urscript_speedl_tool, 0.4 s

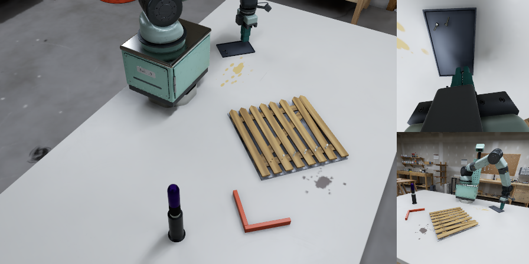R 205 921 1455, 0 100 0, -40 0 92, 6. Camera 958, 0 72 69, 100 0 0

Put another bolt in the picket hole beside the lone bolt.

speedl(in_tool([0.000, -0.097, -0.038, 0.00, -0.01, 0.93]), a=5)
rq_move(237)
